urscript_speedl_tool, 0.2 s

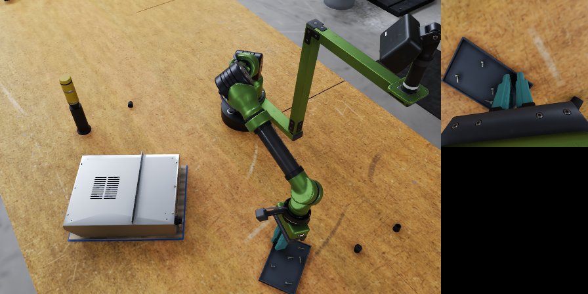R 151 978 513, -20 98 -7, -34 0 94, 12. Camera 997, 0 75 66, 100 1 0

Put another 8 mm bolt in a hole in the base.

speedl(in_tool([-0.003, 0.006, 0.007, 0.00, 0.00, 0.00]), a=5)
rq_move(222)
